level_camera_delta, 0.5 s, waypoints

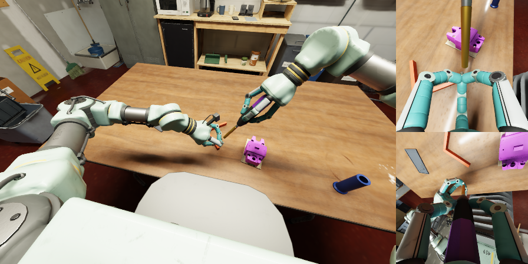R 166 313 322, -55 83 -8, 34 14 -93, 25, tips 0 -19 145, 19 12 145, -17 10 145. L 92 453 317, 76 64 6, 39 -39 -83, 0, tips 0 8 132, 7 -4 132, -7 -4 132. Base. Camera 557, 0 78 63, 100 0 0

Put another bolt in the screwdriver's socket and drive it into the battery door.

R495511504530447503485t502523488i467481475m530488480 L500500500500500500500t500497499i496502498m504502498 B500500500
